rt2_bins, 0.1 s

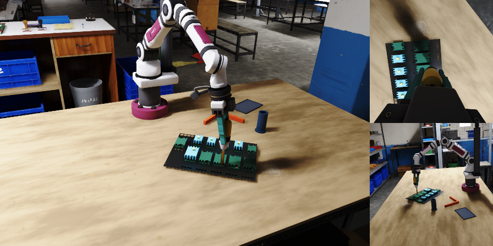R 516 91 126, 14 14 -98, 68 -73 -1, 37. Camera 1222 -380 621, -80 37 -47, 41 91 2

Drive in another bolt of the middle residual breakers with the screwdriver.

0 128 128 128 128 128 128 252
